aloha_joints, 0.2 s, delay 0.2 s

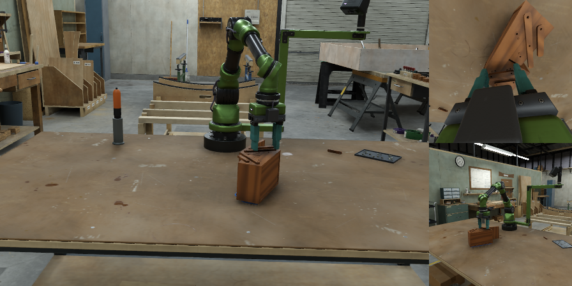R joints -9 32 5 83 -24 76 -25, 469 109 140, 0 1 -100, 31 -95 -1, 56. Camera 1688 -30 473, -97 -1 -26, -1 100 3
[-0.161, 0.561, 0.095, 1.448, -0.425, 1.333, -0.431, 0.60]

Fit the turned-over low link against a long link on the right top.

[-0.161, 0.569, 0.095, 1.456, -0.420, 1.314, -0.423, 0.50]
